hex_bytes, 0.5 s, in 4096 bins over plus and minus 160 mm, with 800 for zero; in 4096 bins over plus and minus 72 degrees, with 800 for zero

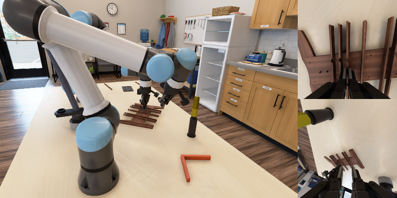R 89 311 744, -17 83 52, -72 26 -65, 22. L -13 472 1046, 0 100 0, -39 0 -92, 3. Camera 521, 1 37 93, 100 -3 0

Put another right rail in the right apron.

800800800800800800BF17FE801828800800800FE6
